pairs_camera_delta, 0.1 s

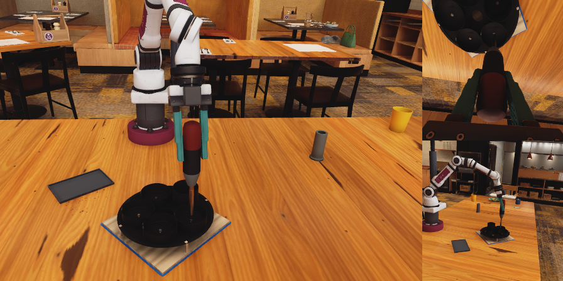R -38 27 651, 4 99 14, 97 -7 23, 37. Camera 519, 4 -90 -44

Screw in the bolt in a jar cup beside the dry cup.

position x=+0 y=+6 z=+3 rotation rx=+0.0 ry=-0.1 rz=+0.0 grip=-10
